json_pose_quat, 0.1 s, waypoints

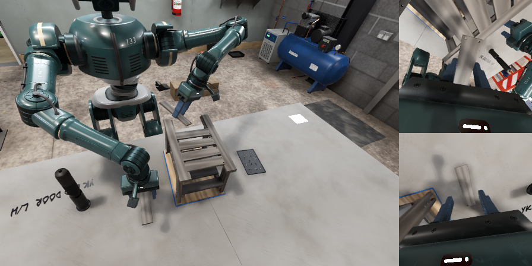R 562 -25 95, 0 1 -100, -16 -99 -1, 58. L 380 166 287, 1 -45 -89, 53 -75 38, 37. Base. Camera 913 -41 735, -63 36 -69, 41 91 10
{"right": {"position": [0.562, -0.025, 0.095], "rotation": [0.004, -0.997, 0.082, 0.001], "gripper": 0.058}, "left": {"position": [0.380, 0.166, 0.287], "rotation": [0.222, 0.934, 0.271, -0.061], "gripper": 0.037}, "base": [0.000, 0.000, 0.000]}

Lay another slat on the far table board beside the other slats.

{"right": {"position": [0.564, -0.024, 0.076], "rotation": [0.005, -0.997, 0.081, 0.000]}, "left": {"position": [0.377, 0.212, 0.258], "rotation": [0.025, 0.786, 0.618, -0.017], "gripper": 0.031}, "base": [0.001, 0.000, 0.000]}
